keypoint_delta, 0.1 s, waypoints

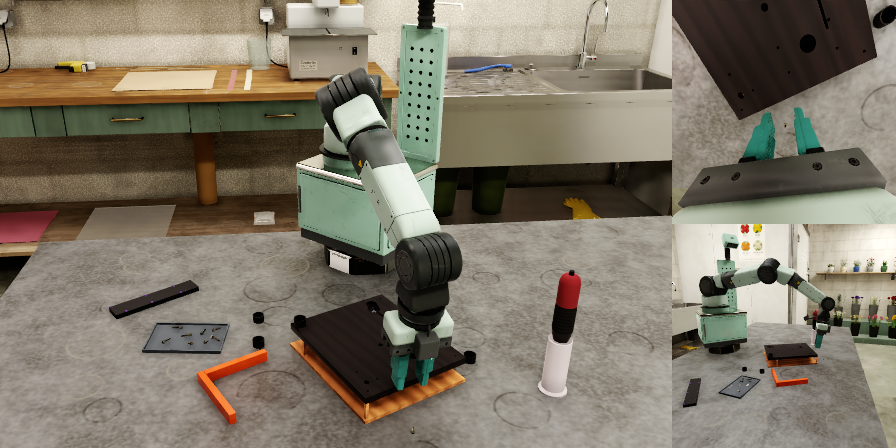R 117 632 838, -5 99 14, 96 1 28, 30. Camera 712, 0 40 92, 100 0 0

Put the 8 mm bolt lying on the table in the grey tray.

R500514471508502483511502471
